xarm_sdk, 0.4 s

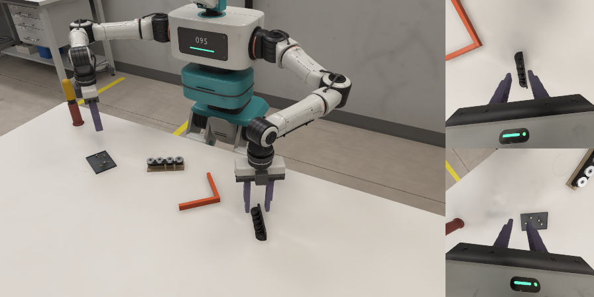R 447 -278 123, 0 0 -100, 63 78 0, 38. L 512 387 66, 0 0 -100, -53 85 0, 46. Base. Camera 1188 650 799, -71 -39 -59, -47 88 -2
right.set_servo_cartesian([447.5, -277.6, 122.8, 179.9, 0.1, 140.9])
right.set_gripper_position(253)
left.set_servo_cartesian([512.2, 387.1, 66.4, -179.9, -0.2, -147.9])
left.set_gripper_position(306)
base.move(0.0, 0.0, 0.0)

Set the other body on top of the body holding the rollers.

right.set_servo_cartesian([447.5, -277.7, 122.4, 179.9, 0.1, 140.9])
left.set_servo_cartesian([514.1, 394.1, 45.4, -180.0, -0.3, -146.8])
